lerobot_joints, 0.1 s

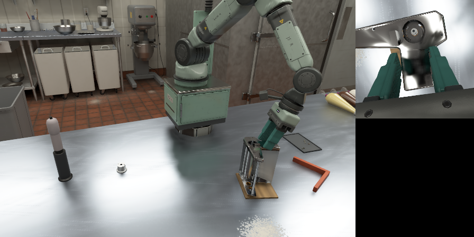R joints -17 44 0 99 -22 53 -37, 456 42 173, -13 -35 -93, -94 34 0, 42. Camera 975 -466 579, -84 32 -44, 35 94 1
{"j1.pos": -17.4, "j2.pos": 44.3, "j3.pos": -0.2, "j4.pos": 98.7, "j5.pos": -21.7, "j6.pos": 52.7, "j7.pos": -37.0, "grip.pos": 44}

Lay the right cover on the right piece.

{"j1.pos": -17.4, "j2.pos": 44.3, "j3.pos": -0.2, "j4.pos": 98.7, "j5.pos": -21.7, "j6.pos": 52.7, "j7.pos": -37.0, "grip.pos": 34}
